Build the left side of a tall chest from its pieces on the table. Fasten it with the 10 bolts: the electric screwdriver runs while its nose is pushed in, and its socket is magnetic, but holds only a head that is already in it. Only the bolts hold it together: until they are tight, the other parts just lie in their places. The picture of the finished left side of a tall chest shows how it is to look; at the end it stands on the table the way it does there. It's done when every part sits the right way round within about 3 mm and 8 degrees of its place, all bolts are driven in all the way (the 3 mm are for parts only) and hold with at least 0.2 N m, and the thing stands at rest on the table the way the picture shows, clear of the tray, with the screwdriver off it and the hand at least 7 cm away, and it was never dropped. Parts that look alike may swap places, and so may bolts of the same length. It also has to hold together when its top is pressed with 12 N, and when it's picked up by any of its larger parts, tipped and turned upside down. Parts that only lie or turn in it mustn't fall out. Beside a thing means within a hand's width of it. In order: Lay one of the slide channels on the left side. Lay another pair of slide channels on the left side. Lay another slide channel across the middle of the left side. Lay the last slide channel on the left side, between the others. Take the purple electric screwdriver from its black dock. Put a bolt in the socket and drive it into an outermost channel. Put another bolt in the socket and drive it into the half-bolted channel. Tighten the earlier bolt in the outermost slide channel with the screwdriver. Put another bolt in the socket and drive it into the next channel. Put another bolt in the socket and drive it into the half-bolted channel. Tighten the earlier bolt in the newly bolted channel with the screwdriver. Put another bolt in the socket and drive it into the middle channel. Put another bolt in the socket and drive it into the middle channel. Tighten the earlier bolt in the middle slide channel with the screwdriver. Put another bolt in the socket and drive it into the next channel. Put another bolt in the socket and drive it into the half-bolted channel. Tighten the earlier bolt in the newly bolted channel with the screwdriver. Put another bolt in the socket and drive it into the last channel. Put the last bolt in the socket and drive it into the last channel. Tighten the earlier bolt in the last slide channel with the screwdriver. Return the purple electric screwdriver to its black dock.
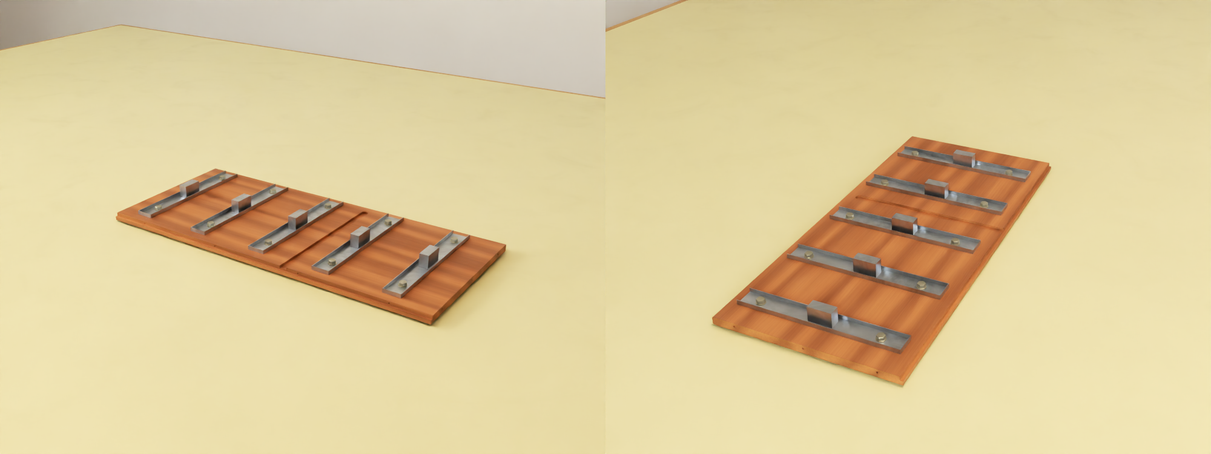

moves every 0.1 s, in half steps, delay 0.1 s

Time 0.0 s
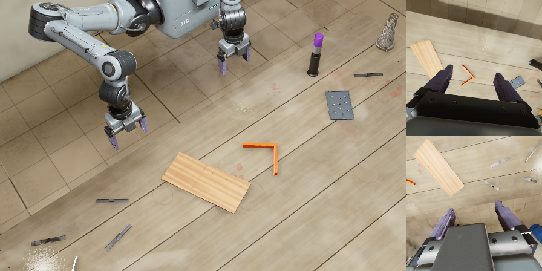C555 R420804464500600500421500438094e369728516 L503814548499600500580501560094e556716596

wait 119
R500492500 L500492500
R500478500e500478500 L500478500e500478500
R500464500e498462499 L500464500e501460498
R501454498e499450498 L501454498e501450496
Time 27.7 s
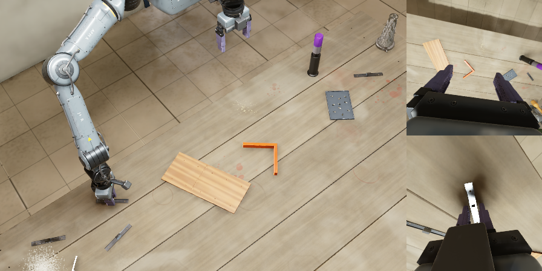C555 R388892457499600500501500600024e371763500 L503786548499600500580501560094e556688596

R500500500500500500476
hold
hold
hold
hold
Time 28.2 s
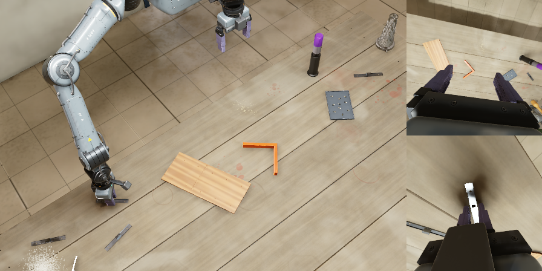C555 R388892457499600500501500600008e371763500 L503786548499600500580501560094e556688596

hold
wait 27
R500498500
R500490500
R500480500
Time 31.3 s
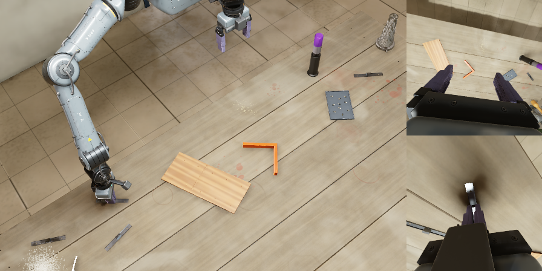C555 R388891457499600500501500600007e371762500 L503786548499600500580501560094e556688596

R504460501501502498500
R509444505501508498500
R525450514500526500500
R546470527500544500500
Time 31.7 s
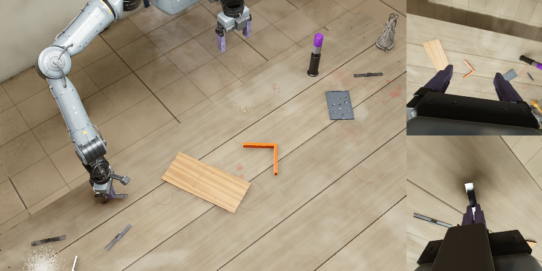C555 R391881458500600500511500599007e365757503 L503786548499600500580501560094e556688596

R568486537502562501500
R581494543502578501500
R586498547500584500500
R585500551500586500500
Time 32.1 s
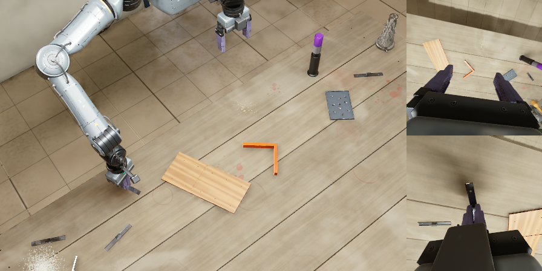C555 R408879467500600500562500579007e366757502 L503786548499600500580501560094e556688596

R587502551502586501500e531512482
R589502550502586501500
R588500548500584500500
R585502549500586500500
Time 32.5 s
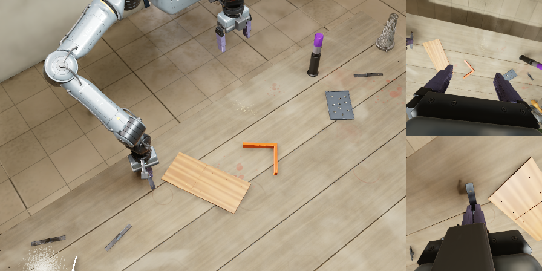C555 R428879478500600500597500524007e374761498 L503786548499600500580501560094e556688596

R582502546502582501500
R577500542502576501500e548522481
R562504536500562500500
R548512527500548500500
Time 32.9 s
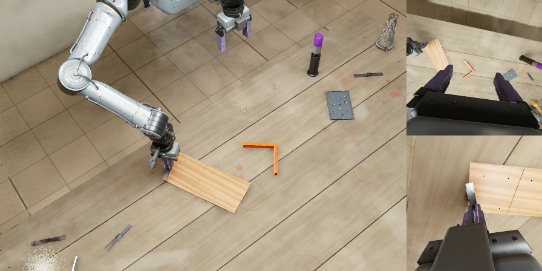C555 R446880487500600501593500464007e384767495 L503786548499600500580501560094e556688596

R532524518500532500500
R516538509500518500500
R505538504500508500500
R499528502
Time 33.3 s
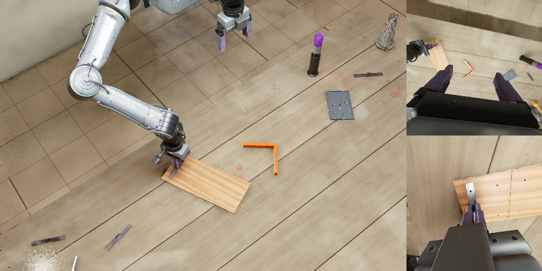C555 R449887489499600501588501453007e389772494 L503786548499600500580501560094e556688596

R500514500
hold
R498502499
hold
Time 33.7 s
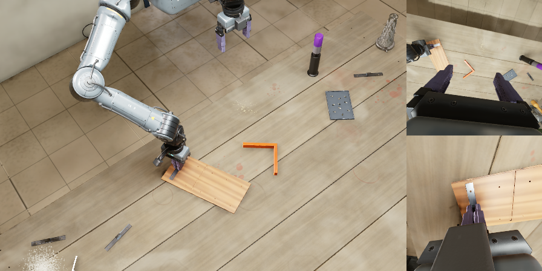C555 R449888489500600501588501453007e390773494 L503786548499600500580501560094e556688596

R500500500
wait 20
R498500499
R497500495
R497502495
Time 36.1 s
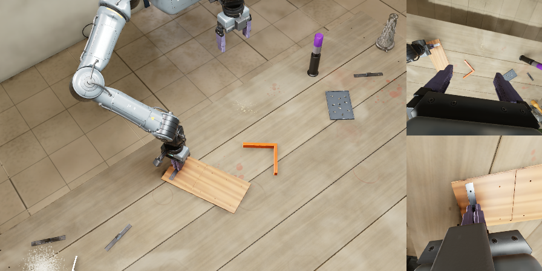C555 R449889489500600501588501453007e389773494 L503786548499600500580501560094e556688596

R499504498
R500504500
R500504500
R500504500
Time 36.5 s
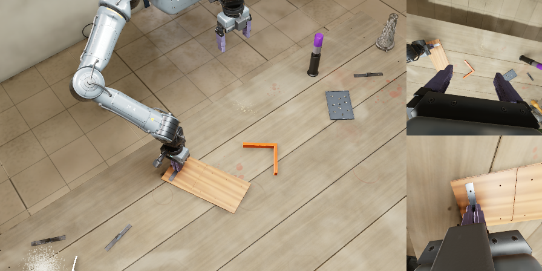C555 R449889488500600501588501453007e390774494 L503786548499600500580501560094e556688596

hold
hold
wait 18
R500500500501500498515
hold
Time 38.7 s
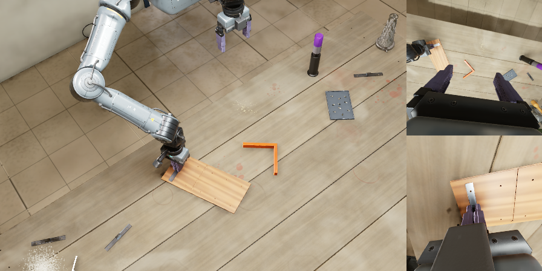C555 R449890488500600501588500453007e389774495 L503786548499600500580501560094e556688596

R500500500500500500500
hold
hold
R500490500
